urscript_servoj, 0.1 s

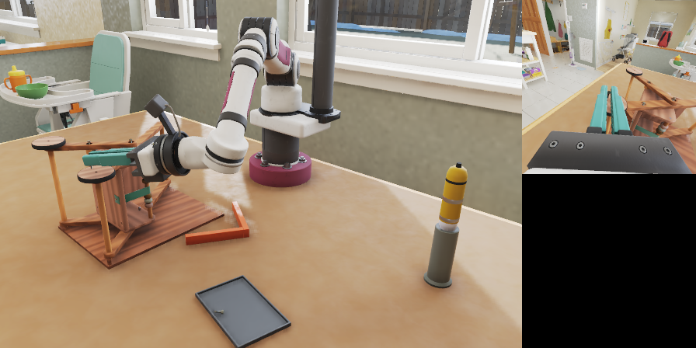R joints -32 63 62 -113 110 -92, 549 65 984, 42 -89 -17, -90 -43 3, 6. Camera 865 758 1261, -66 -64 -40, -69 72 0
servoj([-0.5621, 1.1003, 1.0774, -1.9806, 1.9159, -1.6007])
rq_move(235)

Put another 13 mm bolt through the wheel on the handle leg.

servoj([-0.5595, 1.0754, 1.1412, -1.9725, 1.9080, -1.5590])
rq_move(255)
